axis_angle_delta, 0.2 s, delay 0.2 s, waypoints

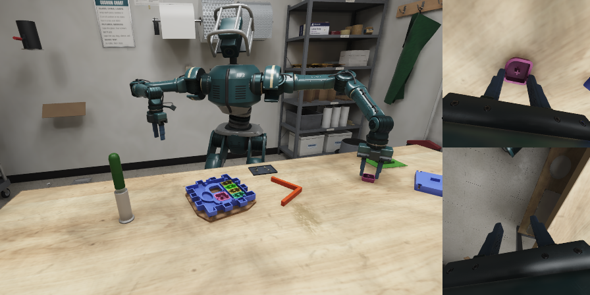R 349 -291 140, 0 0 -100, 48 88 0, 52. L 291 641 31, 0 0 -100, 23 97 0, 42. Base. Camera 1245 329 466, -89 -30 -35, -31 95 -2

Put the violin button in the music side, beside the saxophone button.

right position: 0.1 0.0 0.1
left position: 0.1 0.0 0.1; rotation: 0.54 0.36 -0.76 0.7; gripper: 3.2
base: 0.0 0.0 0.0
